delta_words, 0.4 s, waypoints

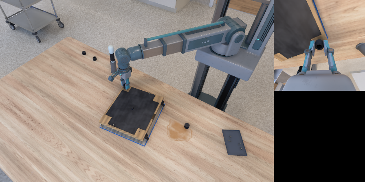R -85 937 855, 1 100 1, -68 0 74, 26. Base. Camera 1032, -1 76 65, 100 2 0

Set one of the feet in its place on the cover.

R right 7 down 7 near 5 ccw 1 close 26 B500500500
